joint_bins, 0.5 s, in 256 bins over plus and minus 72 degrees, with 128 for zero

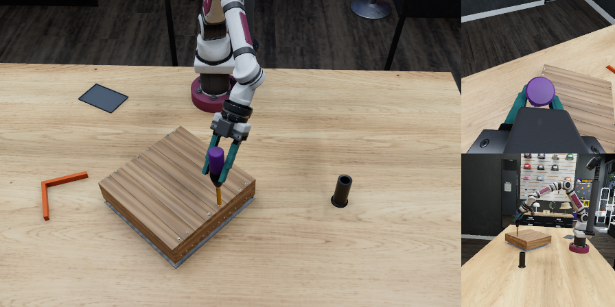R joints -16 29 89 -54 48 60, 547 43 240, 53 -31 -79, -50 -87 0, 36. Camera 1241 123 1080, -67 -4 -74, -5 100 -1

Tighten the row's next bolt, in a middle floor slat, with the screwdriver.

128 128 129 128 127 129 3
